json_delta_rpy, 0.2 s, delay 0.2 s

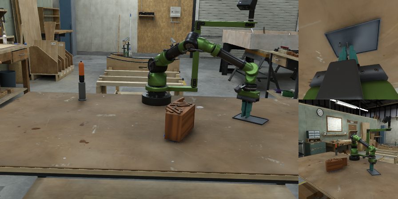R 267 437 26, 2 -3 -100, 67 74 -1, 11. Camera 1688 -30 473, -97 -1 -26, -1 100 3

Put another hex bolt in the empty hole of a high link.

{"arm": {"position": {"x": -0.2, "y": 0.3, "z": -4.2}}}
